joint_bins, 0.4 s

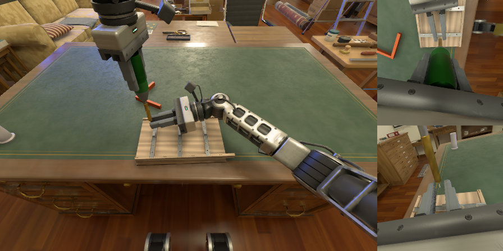R joints 42 15 -54 75 -62 58 -81, 438 106 104, -17 97 -17, 99 17 0, 17. L joints 104 34 -87 98 -77 99 -37, 437 119 255, 0 -1 -100, -98 21 0, 37. Torso joints 359. Base. Head 0 50. Camera 117 0 468, 64 0 -77, 0 -100 0

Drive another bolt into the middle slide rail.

127 135 130 133 130 130 130 38 128 128 128 128 128 128 128 0 128 128 128 128 128 128
